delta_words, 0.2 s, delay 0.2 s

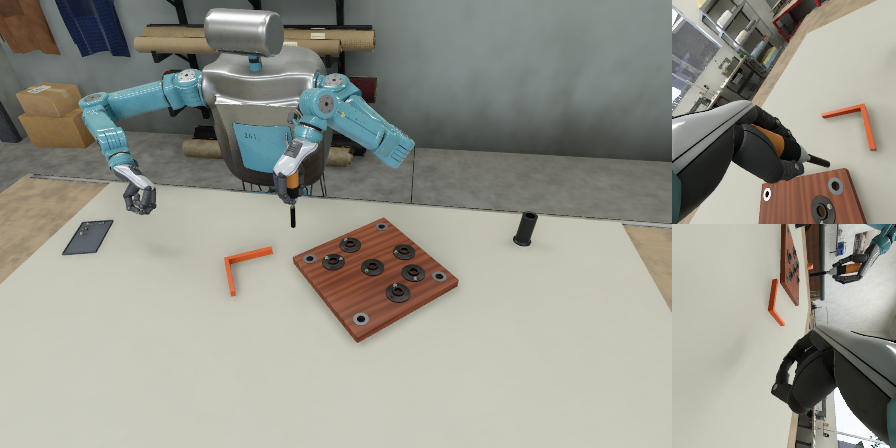R -562 674 888, -15 78 -61, 94 -7 -33, 0, tips 18 40 106, 19 53 108, 7 45 64. L -122 562 801, 1 100 -5, 58 3 81, 20, tips 16 -21 125, 25 -59 126, 7 -55 126. Base. Camera 1550, -2 63 78, 100 3 0

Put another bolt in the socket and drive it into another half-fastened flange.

R right 71 up 15 near 12 tipnear 11 ccw 28 tipleft 3t500503499i500497498m500500500 L left 91 up 37 away 13 tipaway 1 cw 4 tipleft 3 close 15t502485497i497511496m500503499 B500500500
